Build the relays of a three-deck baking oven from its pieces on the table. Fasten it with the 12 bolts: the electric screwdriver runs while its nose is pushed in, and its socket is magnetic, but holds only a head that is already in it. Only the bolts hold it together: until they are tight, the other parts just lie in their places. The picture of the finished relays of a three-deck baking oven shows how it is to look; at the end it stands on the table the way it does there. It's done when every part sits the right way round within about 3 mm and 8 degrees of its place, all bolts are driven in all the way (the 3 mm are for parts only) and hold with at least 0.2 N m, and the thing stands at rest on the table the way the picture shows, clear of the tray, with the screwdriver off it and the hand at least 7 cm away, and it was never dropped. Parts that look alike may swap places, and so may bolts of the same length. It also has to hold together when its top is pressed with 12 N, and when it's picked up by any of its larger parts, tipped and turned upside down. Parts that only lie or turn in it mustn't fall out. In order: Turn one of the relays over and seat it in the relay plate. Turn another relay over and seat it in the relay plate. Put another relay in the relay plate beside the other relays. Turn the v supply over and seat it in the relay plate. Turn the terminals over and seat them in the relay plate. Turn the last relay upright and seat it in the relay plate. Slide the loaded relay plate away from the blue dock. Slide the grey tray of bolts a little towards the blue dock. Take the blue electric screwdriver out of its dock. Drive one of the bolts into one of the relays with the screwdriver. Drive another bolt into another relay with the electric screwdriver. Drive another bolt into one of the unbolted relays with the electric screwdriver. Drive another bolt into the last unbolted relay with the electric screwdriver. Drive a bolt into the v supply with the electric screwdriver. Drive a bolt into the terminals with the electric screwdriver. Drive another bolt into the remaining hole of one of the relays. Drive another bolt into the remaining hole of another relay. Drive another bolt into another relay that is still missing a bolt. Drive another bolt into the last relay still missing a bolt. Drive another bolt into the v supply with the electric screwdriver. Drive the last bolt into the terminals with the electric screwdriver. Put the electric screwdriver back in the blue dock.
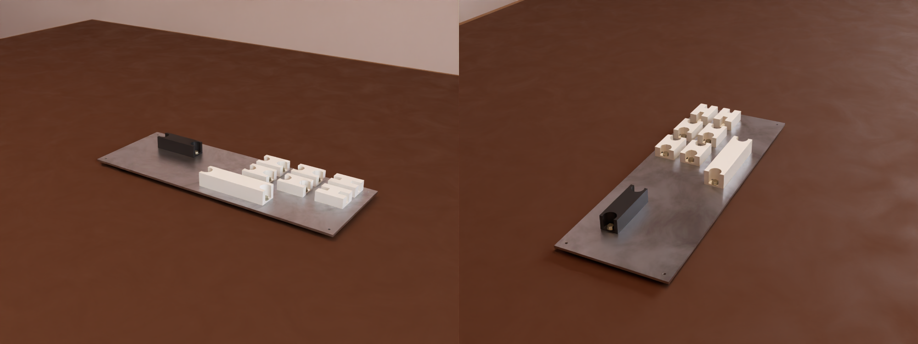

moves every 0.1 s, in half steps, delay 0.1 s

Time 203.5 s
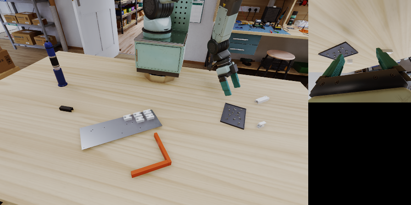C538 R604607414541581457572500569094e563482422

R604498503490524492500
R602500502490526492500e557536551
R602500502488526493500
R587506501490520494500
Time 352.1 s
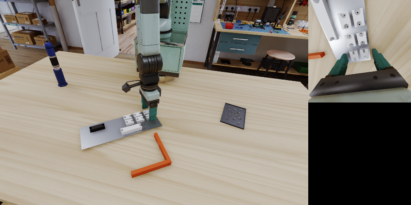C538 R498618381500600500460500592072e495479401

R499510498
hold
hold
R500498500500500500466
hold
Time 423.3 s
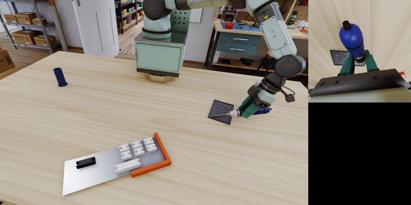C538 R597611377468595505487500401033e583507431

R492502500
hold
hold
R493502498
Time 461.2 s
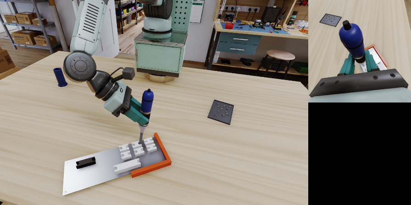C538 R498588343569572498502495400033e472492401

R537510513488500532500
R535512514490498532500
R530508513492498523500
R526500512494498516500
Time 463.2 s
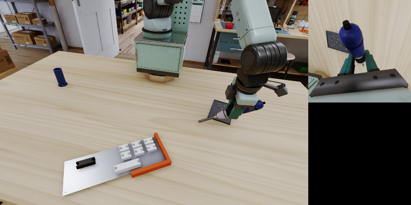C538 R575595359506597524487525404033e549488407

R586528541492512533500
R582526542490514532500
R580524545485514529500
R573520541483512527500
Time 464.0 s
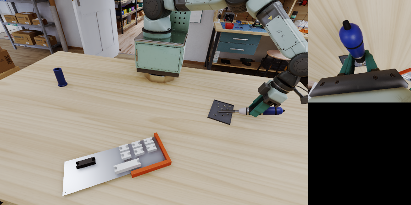C538 R605607375472595511465501406033e580510426

hold
hold
R500496500
hold
hold
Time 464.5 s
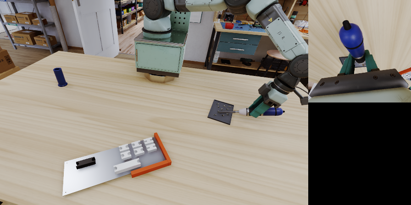C538 R605607375471595511465500406033e581512426

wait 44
R496502493
R490506484500502500500
R488510487
R492510494
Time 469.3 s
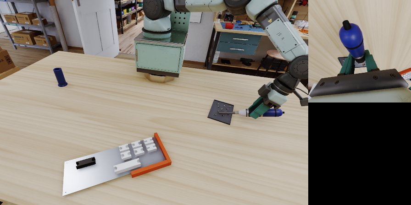C538 R604608373471595511465500406033e580513425

R498512499
R498510501
R497506503
hold
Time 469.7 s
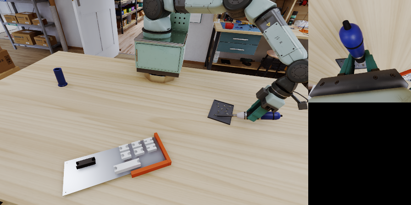C538 R603611373470595511464500407033e580515424

R498502501
R498500501
R498500501
R496502501
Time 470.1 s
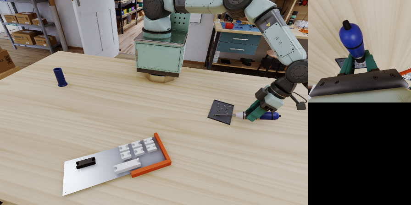C538 R602611373470595511464500407033e580514425

R494502502
R493500504
R491500506
R491502506
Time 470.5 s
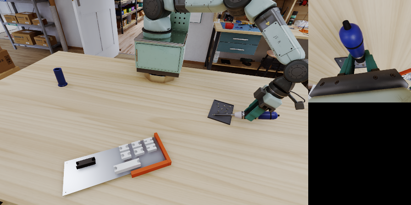C538 R601611373470595511464500407033e580513425

R491502505
R491500505
R496502509499496496500
R502502516499490498500
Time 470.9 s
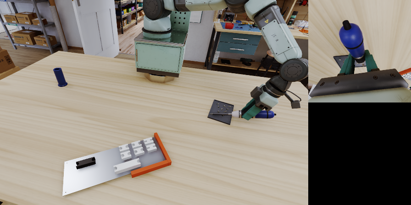C538 R598611375470595511464500407033e580510426

R506502521499484498500
R509500525499478496500
R509502527501476496500
R507502527501476496500
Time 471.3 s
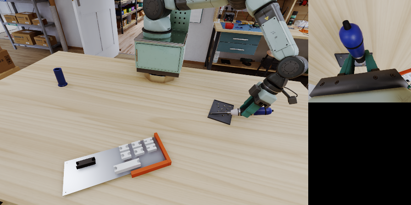C538 R599611379469595508476500403033e582507430

R506502529499476496500
R505502528499476496500
R503502526501476496500
R502500524501476496500
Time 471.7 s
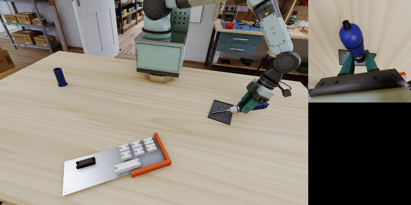C538 R600611385467594502494500400033e584503436

R501500527501476496500
R499500527501474496500
R497502526501476496500
R496502524501476496500
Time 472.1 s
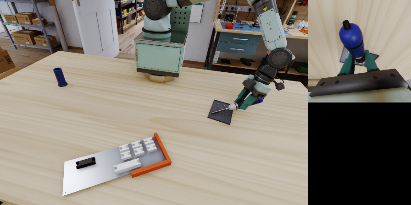C538 R600611391468595496513500401033e585498441

R494502524501476498500
R492502525501476498500
R490500523501476496500
R487500522501476496500
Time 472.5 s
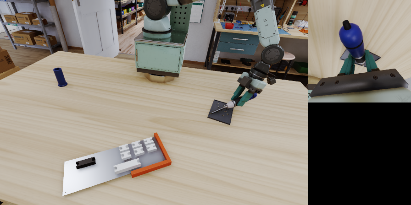C538 R598611396469594490531500405033e586494446

R487500520501476498500
R487502520501476498500
R485502521503474497500
R482502519503476497500
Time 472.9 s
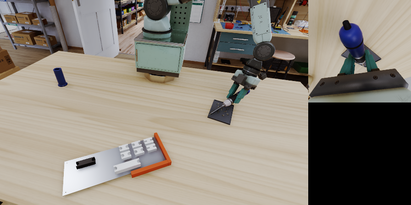C538 R595611401472594484549499413033e585489450

R482502517503476497500
R479500516503476497500
R482500511503482497500
R486502504501492498500
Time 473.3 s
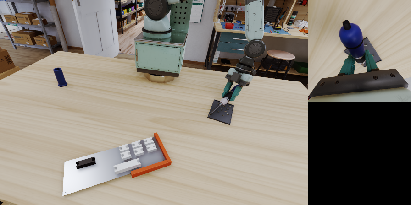C538 R591611404475595479564500423033e584485453

R491502498501498498500
R493502496
hold
R495502497
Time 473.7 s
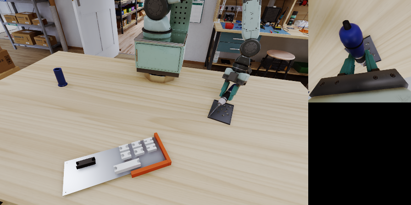C538 R589611404477595477568499427033e584484453

R495502497
R495502497
R493502496
hold
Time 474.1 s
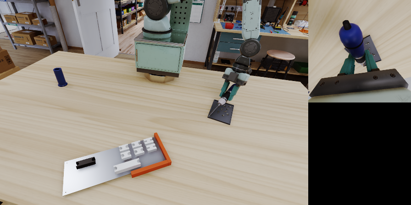C538 R589611404477595477568499427033e584484453

R492502494
R492502492
R492502494
R492502494
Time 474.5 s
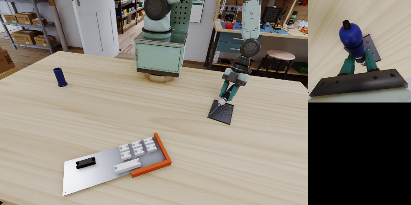C538 R588611403478595478568499427033e583484452

R492502494
R492502494
hold
R490504494
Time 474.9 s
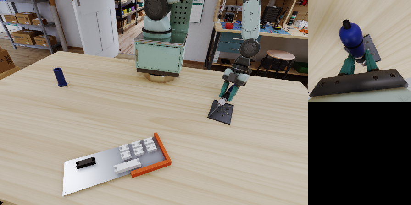C538 R588611403478595478568499427032e583484451

R490502494
R493500496
R498494501
R503488505
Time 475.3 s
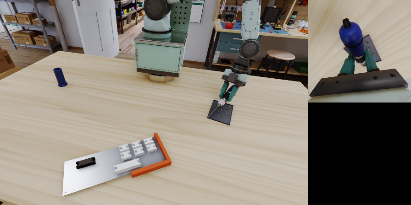C538 R588611403478595478568499427033e583484450

R504476507
R508462506
R507466504
hold
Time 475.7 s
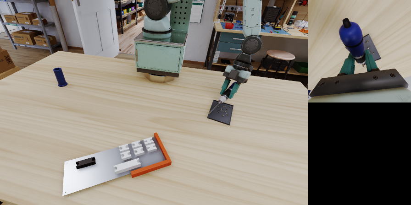C538 R589606404477595478568499426033e582480453

R500496500
hold
hold
hold
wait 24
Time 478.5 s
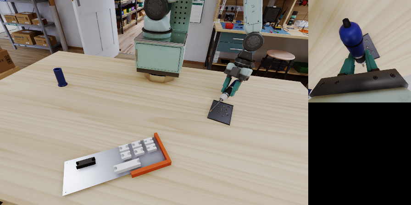C538 R589605404477595478568499426033e581479453

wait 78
R493494489503502497500
R485486473507506494500
R473478451511510489500
R462474436514512484500
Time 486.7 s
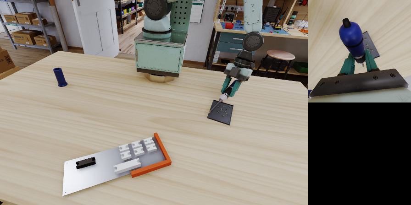C538 R587604402479596481566500425033e578477449

R451472426515514479500
R449470425515514477500
R448468421515516477500
R449470425515516479500
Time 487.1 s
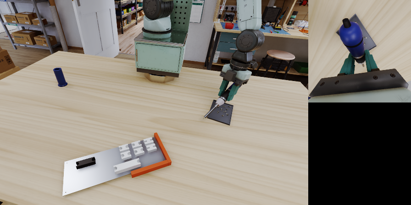C538 R578598387492599494558500419033e560471429

R444470424515514477500
R442470424514514476500
R442472431512516476500
R436474432512516476500
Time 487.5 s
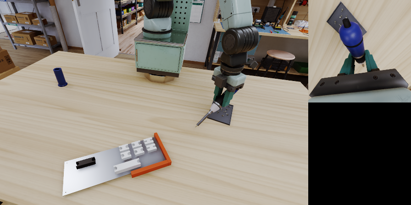C538 R566592370509599505549500413033e538470413

R433476435512516476500
R428476439510516475500
R427478443510516475500
R421478445509516473500
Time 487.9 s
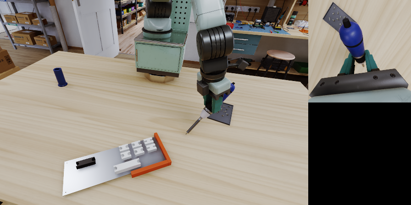C538 R552587356528595512538500407033e517474404

R417480452509516473500
R414480459509516473500
R411480462507518471500
R410484466506518469500
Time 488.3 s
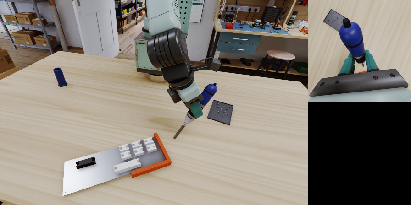C538 R534582345548586514526501404033e497480400

R407486471504518470500
R408488473505516472500
R406488473505516472500
R406490475502516470500
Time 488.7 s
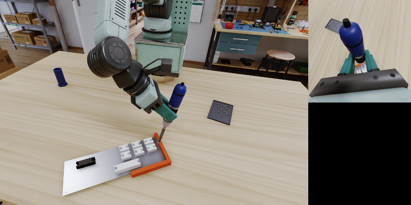C538 R514579338568573509514500401033e479490399

R423500483502514475500
R445516490502510483500
R472520495500506492500
R489510499
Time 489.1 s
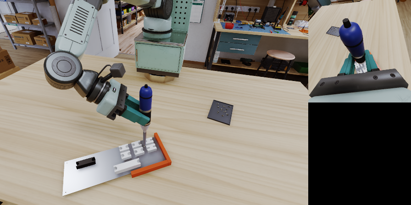C538 R497579334581559503504500400033e466502400

hold
hold
hold
R500498500499500498500
hold
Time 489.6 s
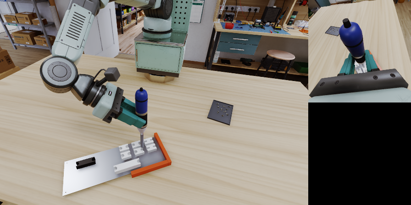C538 R495581334581559502503500400033e465504400

R500498500
hold
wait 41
R500500500
R500504500
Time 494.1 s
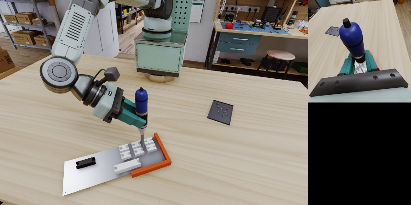C538 R495581334581558502503500400033e465504400

R498508501
R498510501
R499510502
R499510502
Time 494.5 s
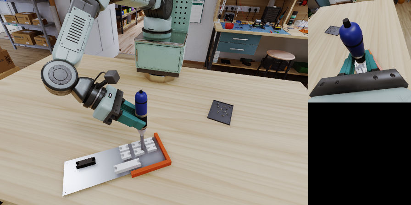C538 R495583334581558502503500400033e464505400

R500508500
R499506498
R500504500
R500504500
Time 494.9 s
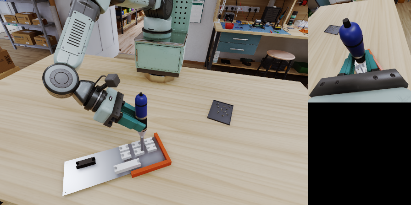C538 R495585334581558502503500400033e464507399

R500506500
R500506500
hold
hold
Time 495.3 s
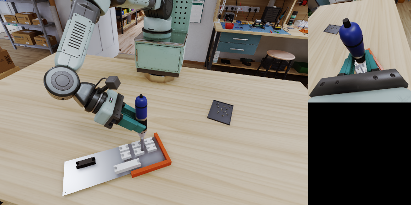C538 R495586334581558502503500400033e464508399

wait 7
R500502500
R500506500
R500506500
R500508500
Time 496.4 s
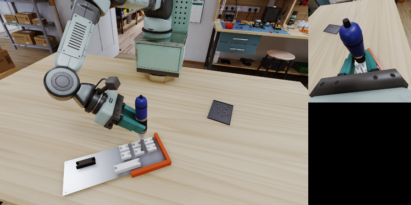C538 R495587334582558502503500400033e464508399

R500508500
R500508500
hold
hold
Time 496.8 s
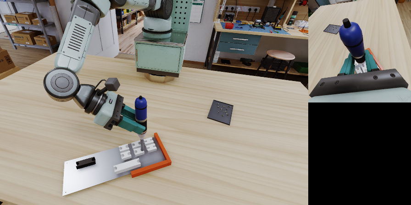C538 R495587334582558502503500400033e464509399

hold
hold
hold
R500508500
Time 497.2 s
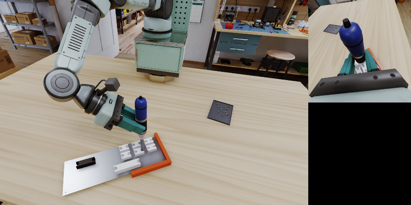C538 R495587334582558502503500400033e464509399

hold
hold
hold
hold
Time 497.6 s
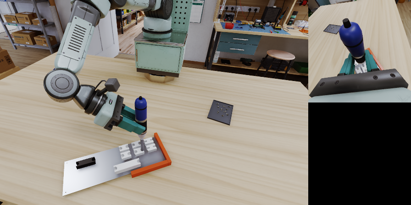C538 R495587334582558502503500400033e464510399

hold
hold
hold
R500508500
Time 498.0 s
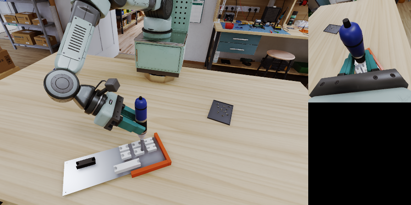C538 R495588334582558502503500400033e464510399

hold
hold
hold
hold
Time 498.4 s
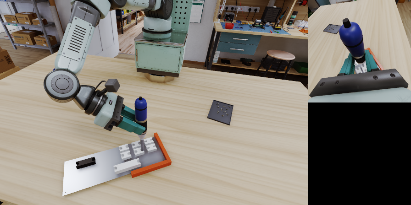C538 R495588334582557502503500400033e464510399

hold
R500508500
hold
hold
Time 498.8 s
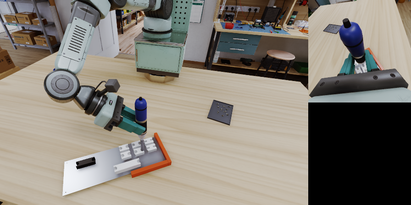C538 R495588334582557502503500400033e464510399

hold
hold
R500508500
hold
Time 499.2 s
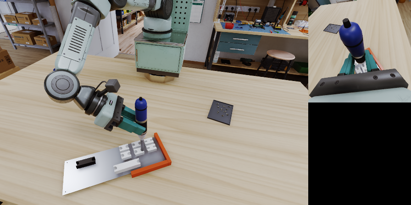C538 R495588334582558503503500400033e464510399

hold
hold
hold
hold
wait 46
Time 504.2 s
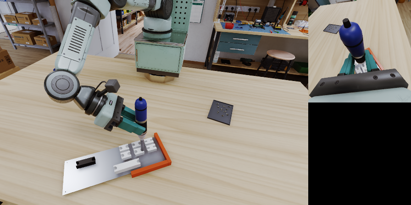C538 R495588334582557502503500400033e464510399

hold
hold
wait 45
R502504501499500502500
R507498502498500507500
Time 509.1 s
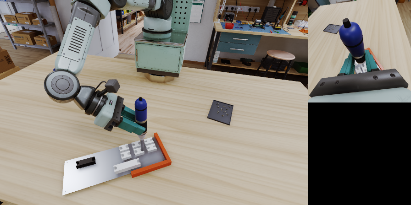C538 R495588334582558502503500400033e464510399

R516496506495500514500
R527500509492500523500
R534504512489500530500
R537506515488500532500
